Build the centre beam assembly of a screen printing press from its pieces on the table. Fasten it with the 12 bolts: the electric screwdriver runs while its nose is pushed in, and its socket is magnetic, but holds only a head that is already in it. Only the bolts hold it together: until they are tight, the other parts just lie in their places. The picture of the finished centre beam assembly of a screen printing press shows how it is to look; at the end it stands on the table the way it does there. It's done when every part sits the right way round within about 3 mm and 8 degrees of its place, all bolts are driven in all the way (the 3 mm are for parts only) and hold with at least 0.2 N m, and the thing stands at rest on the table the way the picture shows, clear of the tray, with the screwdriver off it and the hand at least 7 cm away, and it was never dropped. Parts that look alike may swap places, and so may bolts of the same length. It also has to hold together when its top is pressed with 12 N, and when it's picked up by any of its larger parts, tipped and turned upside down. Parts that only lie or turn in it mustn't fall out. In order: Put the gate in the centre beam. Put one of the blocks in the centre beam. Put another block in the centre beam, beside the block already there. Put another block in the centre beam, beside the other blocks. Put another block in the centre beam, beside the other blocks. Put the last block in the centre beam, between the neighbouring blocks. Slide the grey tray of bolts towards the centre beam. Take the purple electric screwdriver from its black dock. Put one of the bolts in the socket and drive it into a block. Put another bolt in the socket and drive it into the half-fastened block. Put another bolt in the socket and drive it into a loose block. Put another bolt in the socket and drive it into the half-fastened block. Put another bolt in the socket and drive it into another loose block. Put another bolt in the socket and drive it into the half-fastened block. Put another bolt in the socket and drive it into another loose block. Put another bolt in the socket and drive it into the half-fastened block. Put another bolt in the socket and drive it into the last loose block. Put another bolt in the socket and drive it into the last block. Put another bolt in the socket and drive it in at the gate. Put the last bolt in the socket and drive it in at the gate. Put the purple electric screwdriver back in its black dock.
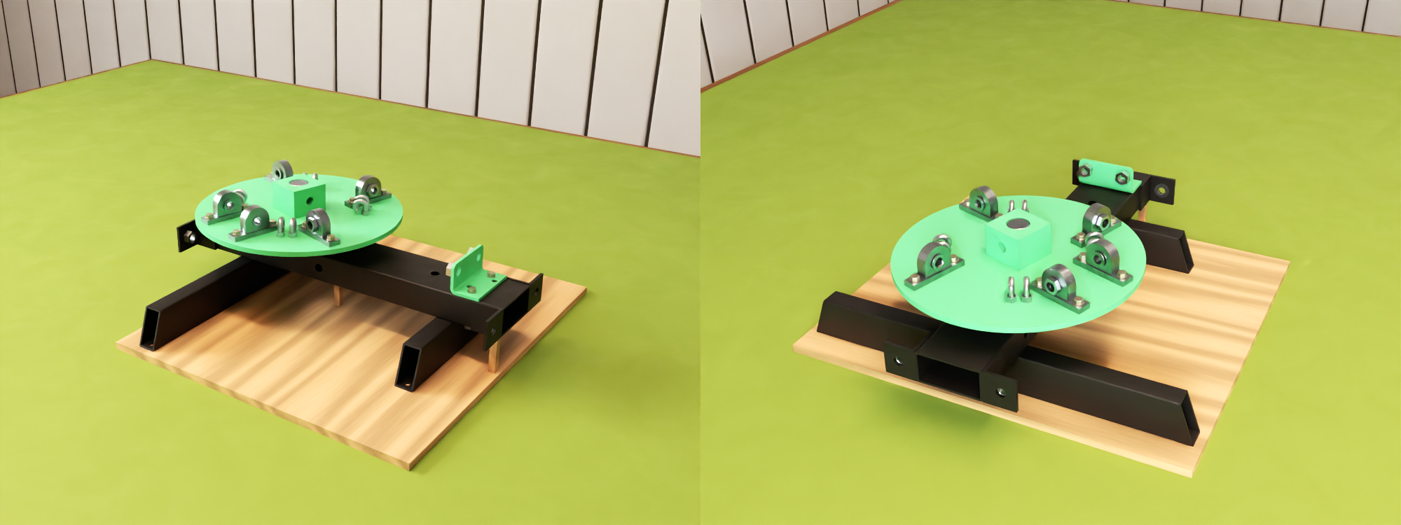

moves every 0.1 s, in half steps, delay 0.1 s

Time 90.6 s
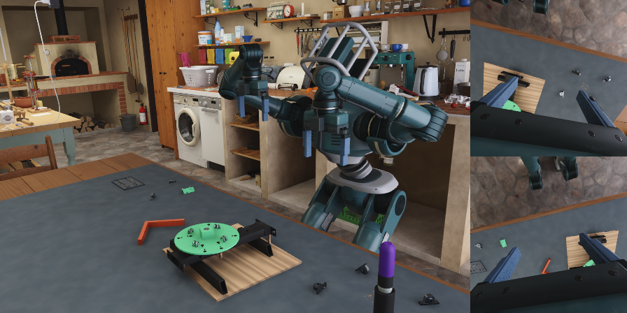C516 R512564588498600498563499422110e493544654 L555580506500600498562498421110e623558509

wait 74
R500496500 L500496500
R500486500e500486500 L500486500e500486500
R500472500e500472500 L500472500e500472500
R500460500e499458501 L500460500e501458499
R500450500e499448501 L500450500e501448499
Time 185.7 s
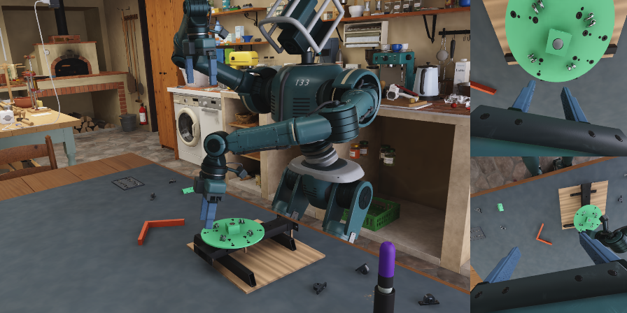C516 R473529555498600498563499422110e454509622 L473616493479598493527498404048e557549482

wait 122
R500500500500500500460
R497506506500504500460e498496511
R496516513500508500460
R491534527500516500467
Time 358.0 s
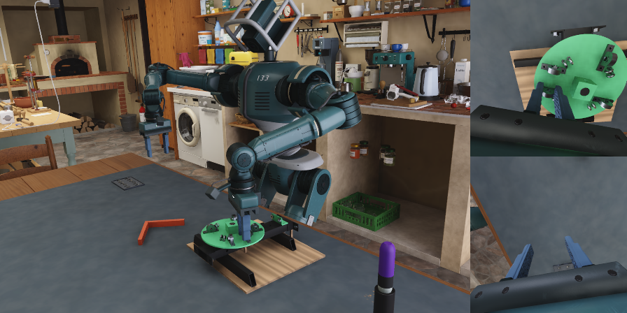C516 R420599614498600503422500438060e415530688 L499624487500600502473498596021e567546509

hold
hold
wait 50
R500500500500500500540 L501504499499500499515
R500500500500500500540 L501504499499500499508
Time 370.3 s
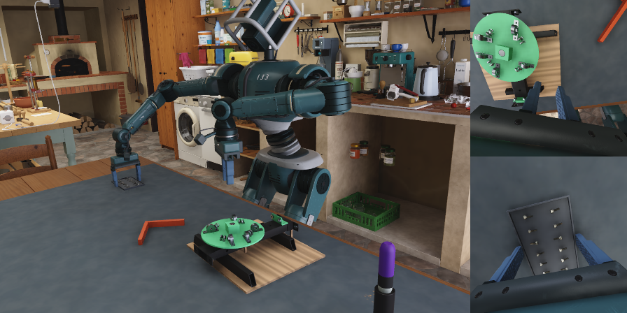C516 R371646668498600502420500440096e421550709 L489601531500600501473499596029e561538509

R500500500500500500490
R500500500500500500490
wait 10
R500498500
hold
R500494500
R500492500
R501490499
R504486496
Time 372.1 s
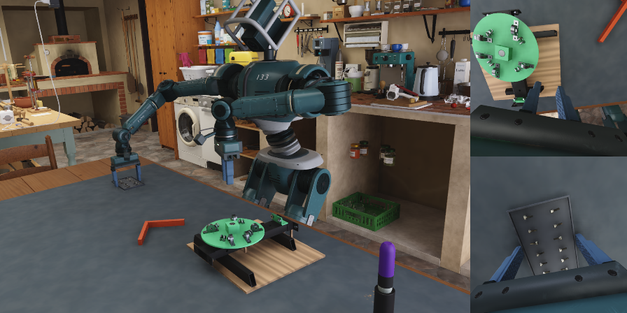C516 R371646668499600502420500440096e421550709 L489601531500600501473499596029e561538509

R507484490
R511486488
R518484484
R526486478
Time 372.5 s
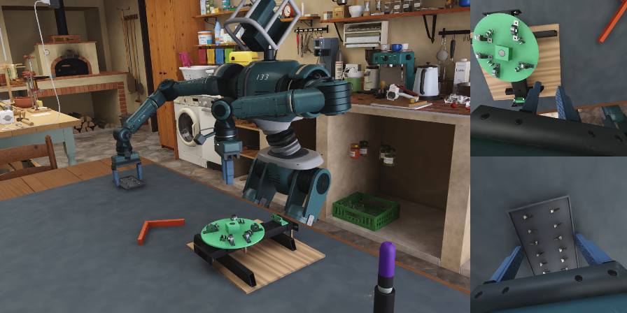C516 R373644667498600502420500440096e421549710 L489601531500600501473499596029e561538509

R534490469
R541494464
R548494460
R552492455
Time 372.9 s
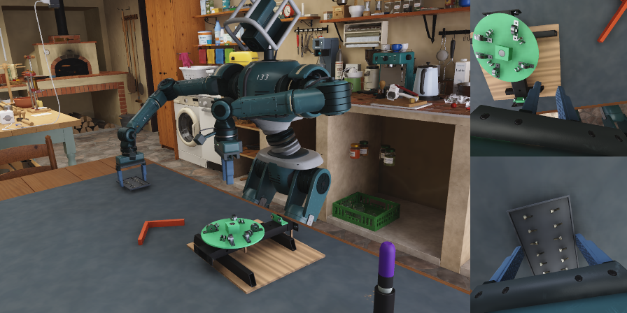C516 R380643660498600502420500440096e421549710 L489601531500600501473499596029e561538509

R559492451e492494488
R561494448
R561496448
R560494449
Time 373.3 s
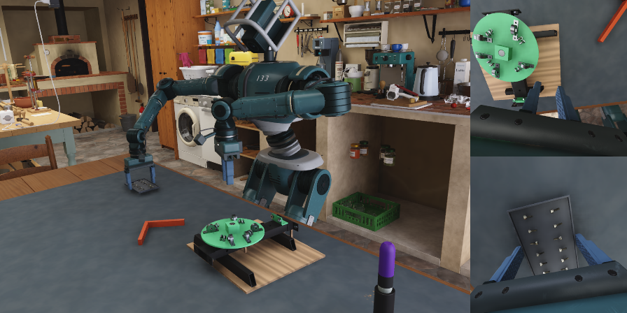C516 R392643650498600502420500440096e420548708 L489601531500600501473499596029e561538509

R560496449
R559494448
R559494448
R561494448
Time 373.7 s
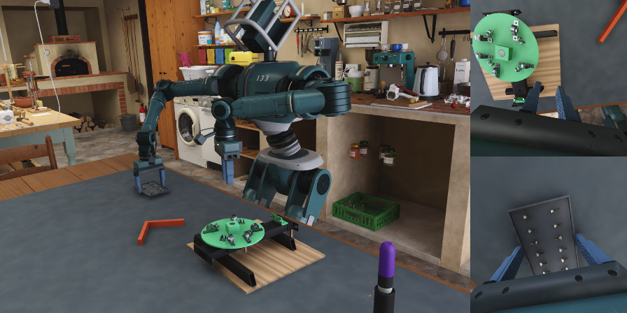C516 R404643639498600502420500440096e418549703 L489601531500600501473499596029e561538509

R562494451
R562494451e488502454
R562492451
R563492449
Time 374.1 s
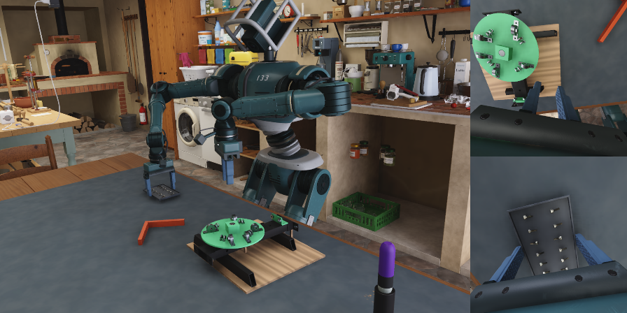C516 R417643628498600503420500440096e415550694 L489601531500600501473499596029e561538509

R561492448
R561490448
R560490446
R560494446e498508434
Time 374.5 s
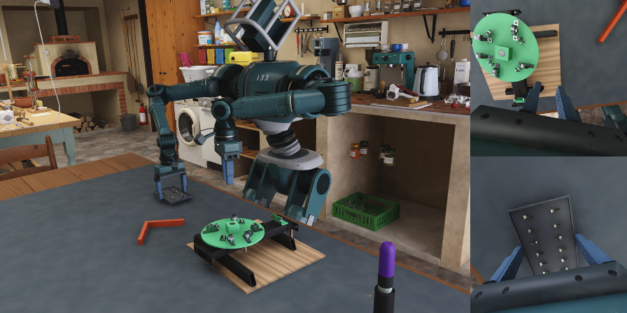C516 R430642617498600503420500440096e414552683 L489601531500600501473499596029e561538509

R559496451
R555498455
R549498461
R542496466
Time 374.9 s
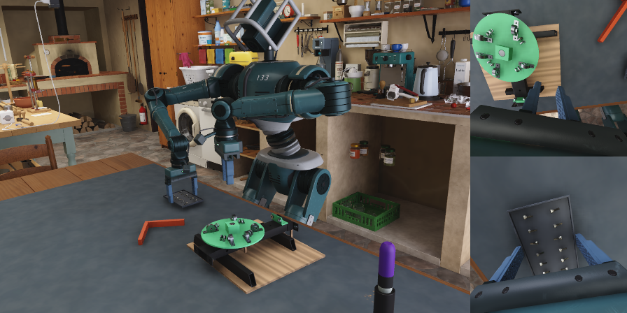C516 R442643607498600503420500440096e414555670 L489601531500600501473499596029e561538509

R534496472
R527496476
R520498481
R516500485
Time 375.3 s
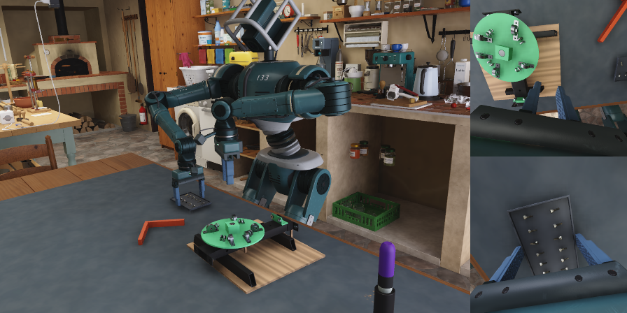C516 R448643602498600503420500440096e415557662 L489601531500600501473499596029e561538509

R512502490
R508502494
R504500496
R501500499
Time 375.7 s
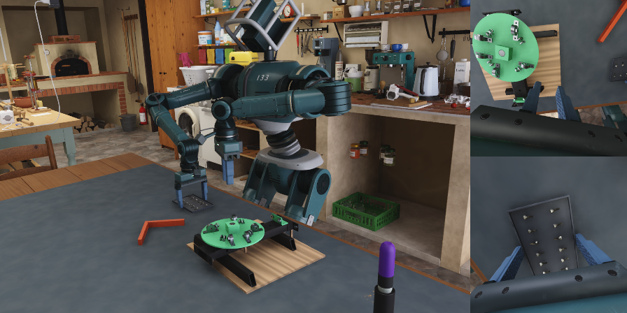C516 R451645600498600502420500440096e416559658 L489601531500600501473499596029e561538509

R501500499
hold
hold
R500498500
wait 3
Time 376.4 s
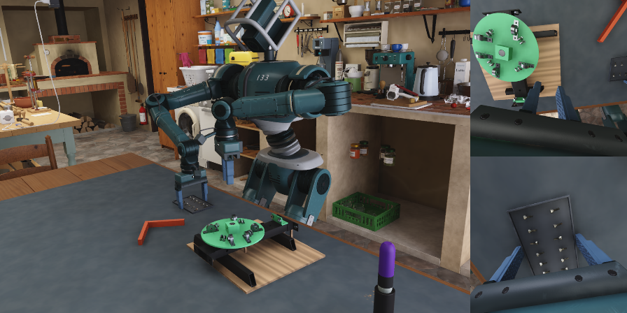C516 R451646599498600502420500440096e416559658 L490601531500600501473499596029e561538509

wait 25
R500502500500500500514
hold
hold
hold
hold
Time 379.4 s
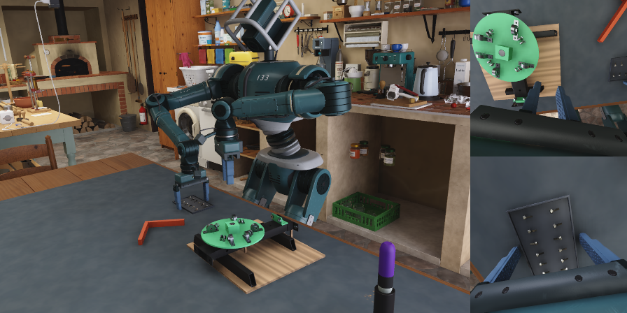C516 R451646599498600502420500440110e417560658 L489601531500600501473499596029e561538509

R501496501
R500488500
R496474502e496478502
R487460505
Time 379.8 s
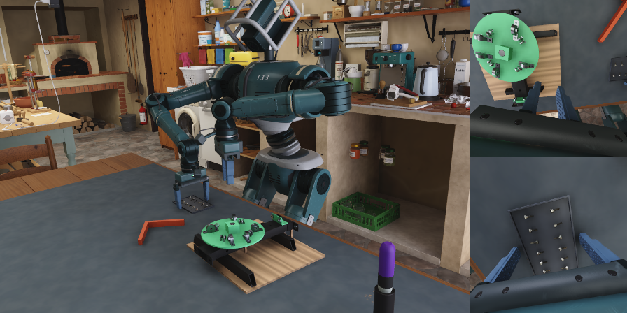C516 R451644599498600502420500440110e416559658 L490601531500600501473499596029e561538509

R478446509
R467434516
R451426523
R440422530
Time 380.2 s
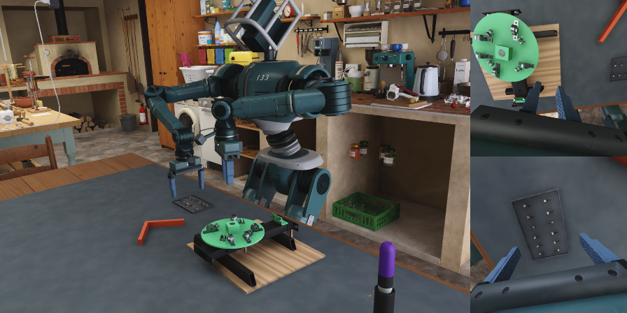C516 R445632602498600502420500440110e414552663 L490601531500600501473499596029e561538509

R436422531
R436420531
R435418533
R436420531e505458556
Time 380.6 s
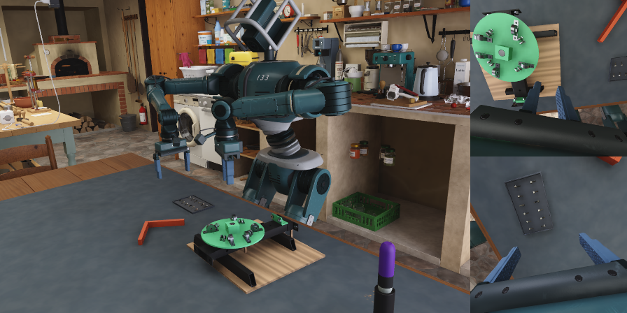C516 R432615608498600502420500439110e413542677 L490601531500600501473499596029e561538509

R443430527
R454444518
R468462511
R480476507 L500500500
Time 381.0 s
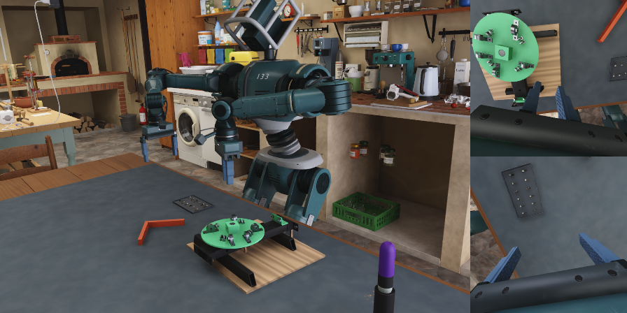C516 R421602613499600502420500440110e414535687 L490601531500600501473499596029e561538509

R490488505
hold
hold
hold
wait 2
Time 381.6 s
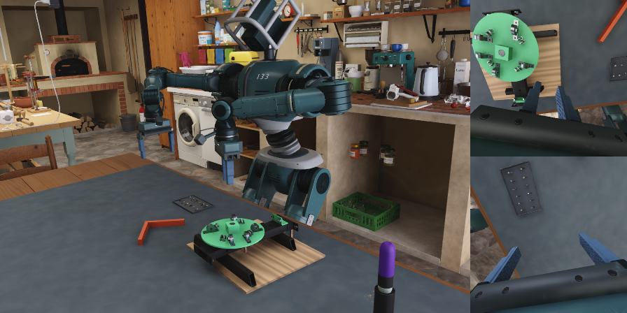C516 R419599614498600502420500440110e414534689 L490601531500600501473499596029e561538509

B500502500
B500505500
R501500499 B500510500
B500514500
B500518500
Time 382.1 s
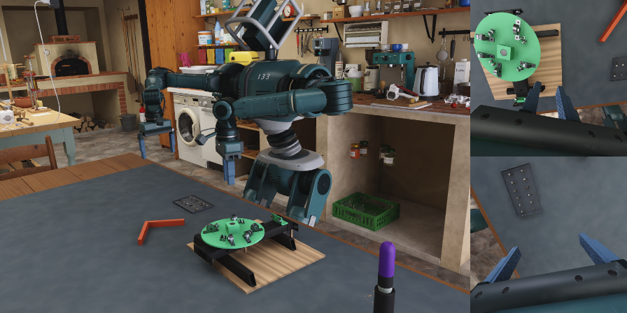C516 R420599613498600502420500440110e416534687 L491601530500600501473499596029e562538508

B500522500
B500525500
B500529500
B500531500
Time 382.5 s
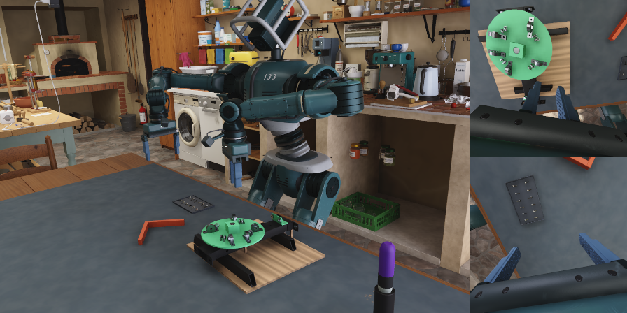C516 R426600606498600502420500440110e421534680 L496601523500600501473499596029e568538501

B500533500
B500536499
B500538499
B500539500
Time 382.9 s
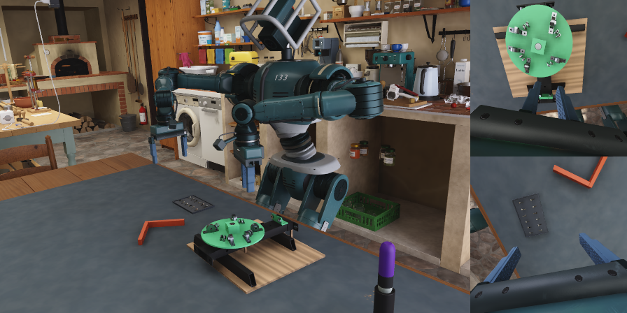C516 R435600595498600502420500440110e430534670 L505601512500600501473499596029e576538490

B500539500
B500540500
B500540500
B500539500
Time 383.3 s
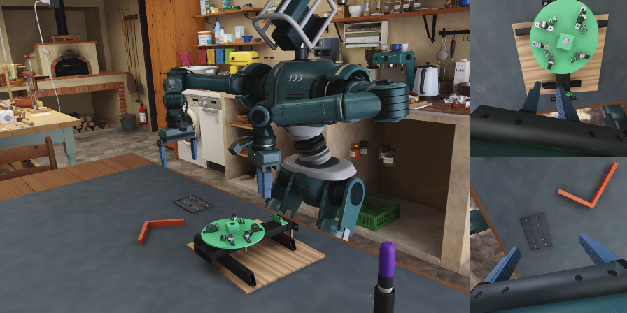C516 R445599582498600502420500440110e440534657 L515601499500600501473499596029e587538478

B500537500
B500536500
B500534500
B501532499
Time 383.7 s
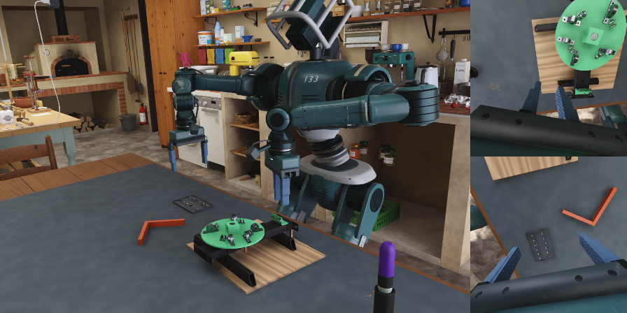C516 R455599570498600502420500440110e450534645 L525601487500600501473499596029e597538465

B501529499
B500526500
B500522500
B500518500
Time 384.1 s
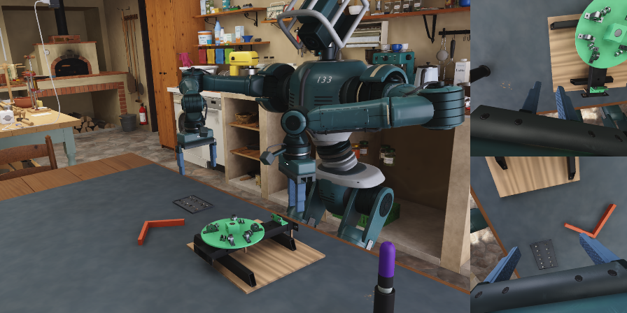C516 R463600560498600502420500440110e458534635 L533601477500600501473499596029e604538455

B500515500
B500510500
B500506500
hold
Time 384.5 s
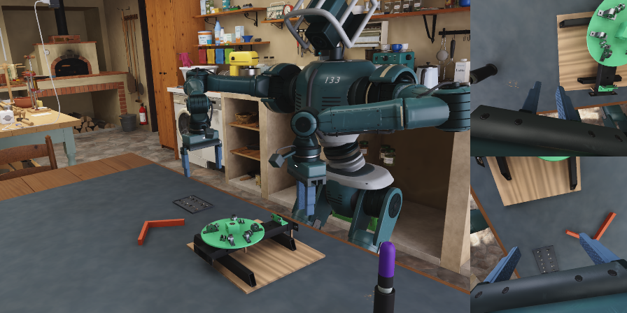C516 R467599555498600502420500440110e462534630 L537601472500600501473499596029e608538450

hold
hold
hold
hold
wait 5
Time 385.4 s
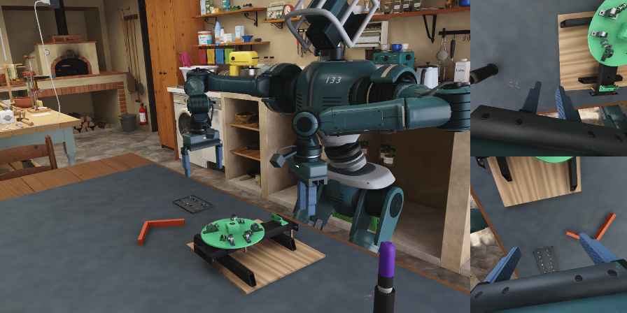C516 R467599555498600502420500440110e463534630 L537601472500600501473499596029e609538450

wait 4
R497502506500502500460 L503498497500504500527
R496506516500506500460 L508494491497514500500
R493514531500514500460 L516486479494528497500
R487522550500522500460 L525480466491544498500
R479530567500530500460 L533476455488558495500
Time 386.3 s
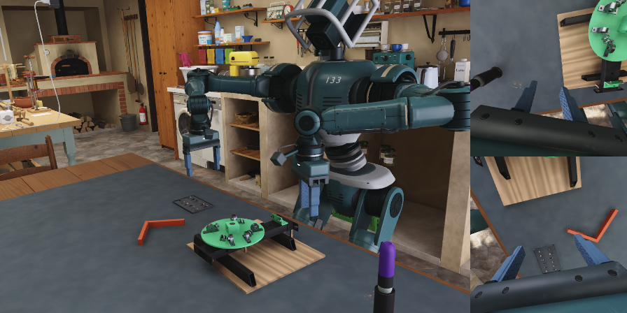C516 R467601558498600502417500444088e463535633 L539600470500600499483501598048e610537450

R473538583500536500460 L541472446485572492500
R470544592500540500460 L547472440485580489500
R472542593500540500460 L550478437487582488500
R470540592500540500460 L551484435487580485500
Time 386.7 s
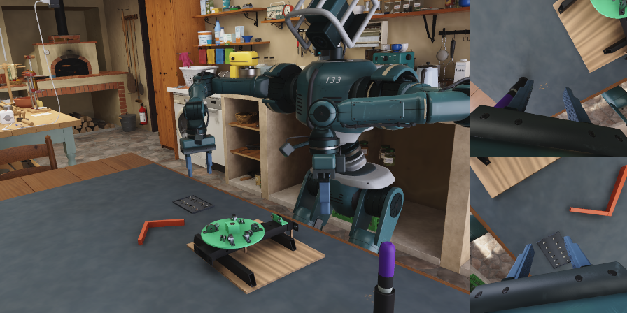C516 R461609575499600502406500466052e468540649 L547594458503599489532509594056e620536451

R472540593500540500466 L552488434486580482500e553496510
R473538592500538500500 L552490434486582479500
R475532580500534500500 L549490434485580478500
R477528566503528500500 L545496436488572478500
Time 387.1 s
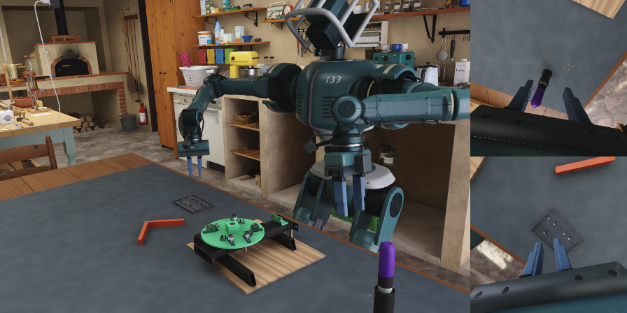C516 R456617595500600502400500494016e478543665 L558591445505597478579510560056e631536453

R484520547501522501500 L538506440489562479500
R491514530500514500500 L529516451491548483500
R496506516 L520522464494530489500
L510522477497516494500
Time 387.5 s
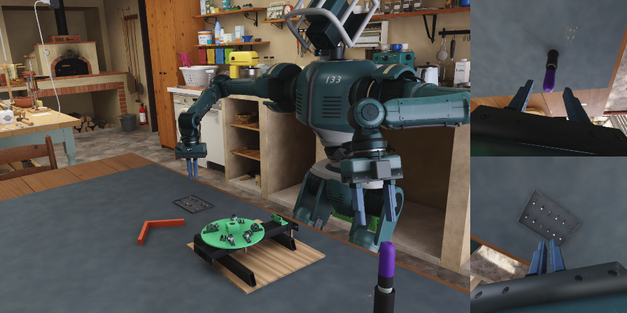C516 R452621606500600503401500511008e483544671 L566592432506594467598500519056e638538455

L505520486
R499500499 L503514494
hold
hold
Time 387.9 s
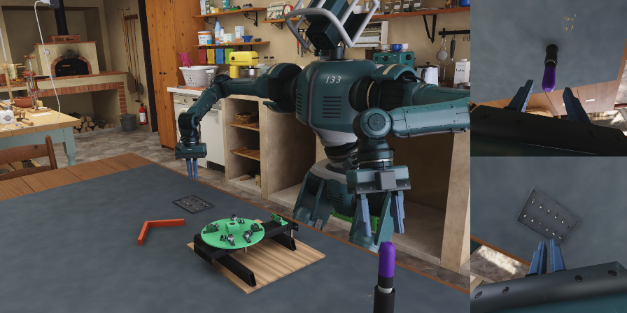C516 R452621607501600503401500511008e484544671 L568596428506594466599498511056e640539455

L500500500
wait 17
L501504499
L501510496
L502522491
L502530489
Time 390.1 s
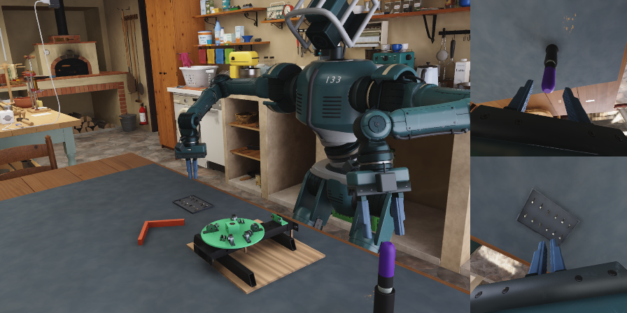C516 R452622607501600503401500511008e484544671 L568597428506594466599498512056e640539455

L502542486
L504548484
L504550484
L504548484
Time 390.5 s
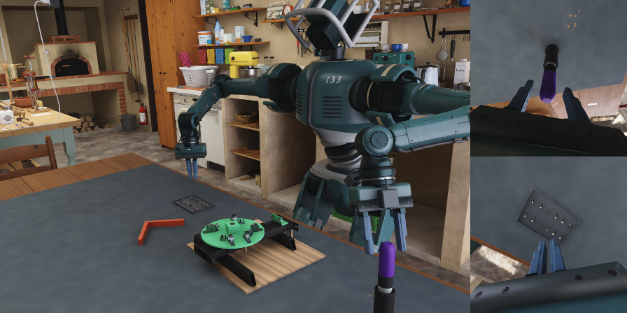C516 R452622607501600503401500511008e484544671 L568605425506594466599498512056e639541455

L502540486
L502530489
L501520493
L500512497
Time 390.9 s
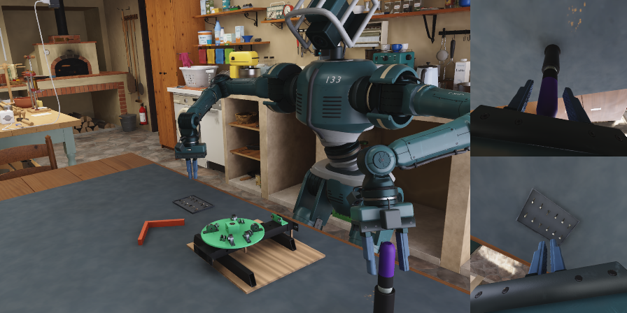C516 R452622607501600503401500511008e484544671 L569613422506594466599498512056e638543455

hold
hold
L500500500500500500460
L500500500500500500460
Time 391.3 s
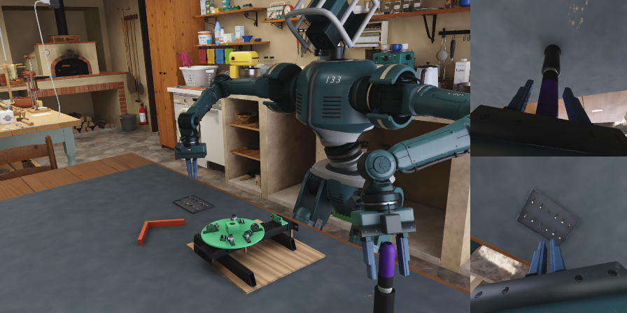C516 R452622607501600503401500511008e484544671 L569615422506594466599498512056e637543454

L500500500500500500460
L500500500500500500460
L500500500500500500467
hold
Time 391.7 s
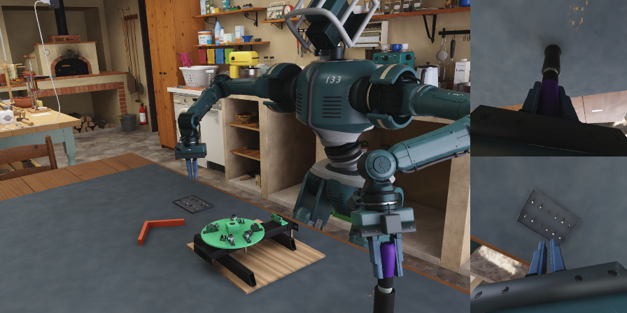C516 R452622607501600503401500511008e484544671 L569615422506594466599498512029e637543454

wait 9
L500496500
L501490499
L500476500
L499462501
L499446501e506482503
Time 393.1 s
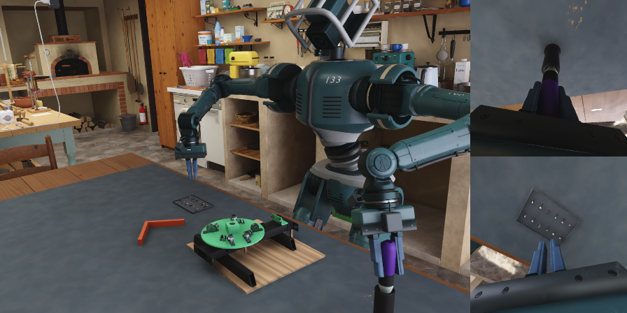C516 R452622607501600503401500511008e484544671 L569613422506594466599498512029e638543455

Re500500500 L499430499
L497418500500502500500e507482504
L496412507501504499500
L485416522501512499500
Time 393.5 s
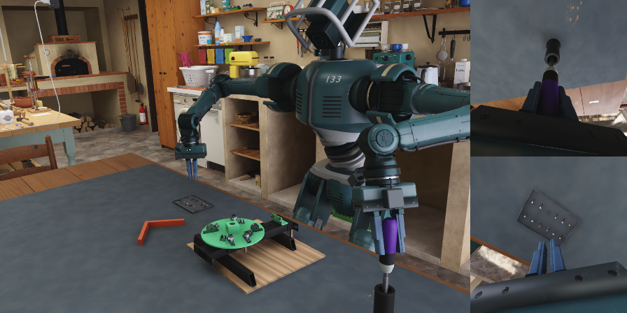C516 R452622607501600503401500511008e484544671 L569600422506594466599498511029e640540455

L476432538503520500500
L461450554503530500500
L449466570503540500500
L440480581503548500500e470482491
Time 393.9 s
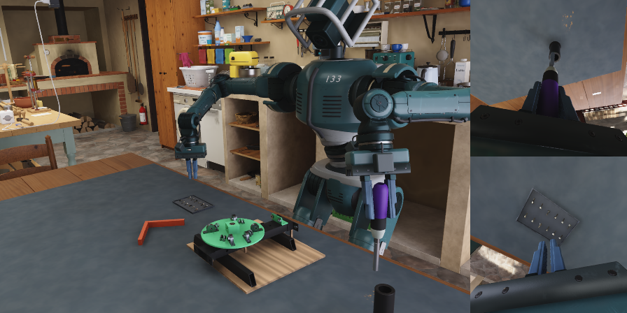C516 R452622607501600503401500511008e483544671 L564585429501594467600498497029e639537455

L439488585503550500500
L437492586503550500500
L436496588503552500500
L437494586500552503500
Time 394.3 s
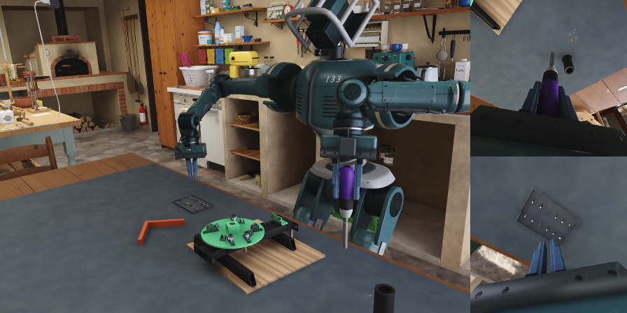C516 R452622607501600503401500511008e483544671 L551582446490595470593497463029e631534453

L439492585497550503500e449480494
L444490579497546503500
L452490567499538501500
L465494550499528501500
